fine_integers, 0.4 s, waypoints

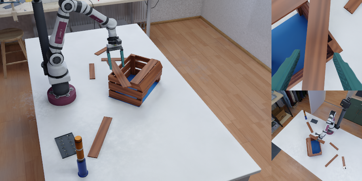R 336 -67 197, 1 -38 -93, -100 -5 1, 65. Camera -82 -1475 1144, 28 74 -61, 94 -35 2
33617,-6654,19675,20567,-19602,3931,6543

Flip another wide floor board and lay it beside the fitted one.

33436,-1119,20349,17675,-16822,7799,6543
